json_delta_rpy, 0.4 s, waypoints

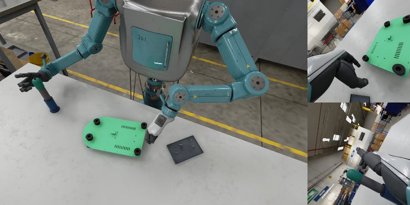R 476 -403 942, 31 86 40, 94 -34 0, 0, tips 64 96 79, 23 81 105, 4 84 111. L 467 168 853, 0 0 -100, -96 26 0, 29, tips 15 -17 124, 16 -77 126, 7 -44 74. Base. Camera 795 252 1490, -61 -19 -77, -37 92 7

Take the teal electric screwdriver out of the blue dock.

{"right": {"position": {"x": 10.9, "y": 48.3, "z": 2.4}, "rotation": {"roll": 0.0, "pitch": 0.1, "yaw": 0.1}, "index": {"index_x": -0.4, "index_y": -0.2, "index_z": 0.1}, "middle": {"middle_x": 0.0, "middle_y": 0.1, "middle_z": 0.0}}, "left": {"position": {"x": 0.0, "y": -0.1, "z": -0.1}, "grip": 0.29, "index": {"index_x": 0.0, "index_y": 0.4, "index_z": 0.0}, "middle": {"middle_x": 0.0, "middle_y": 0.0, "middle_z": 0.1}}}
